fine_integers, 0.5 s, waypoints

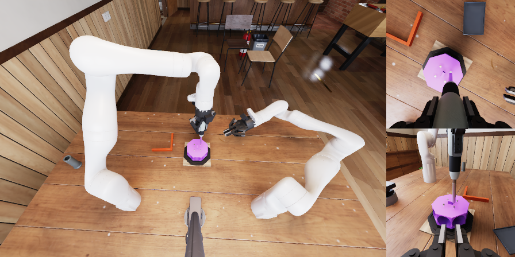R 416 -175 160, -32 89 -33, 94 34 0, 12. L 369 -19 262, 0 0 -100, 50 -87 0, 34. Camera -85 4 819, 62 3 -79, 5 -100 0
41608,-17498,16029,-11444,-16358,-8083,1187,36940,-1903,26208,-30333,-8104,18,3420

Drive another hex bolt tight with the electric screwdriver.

41605,-17502,16035,-11444,-16357,-8083,1186,36976,-1797,24997,-30350,-8109,37,2443
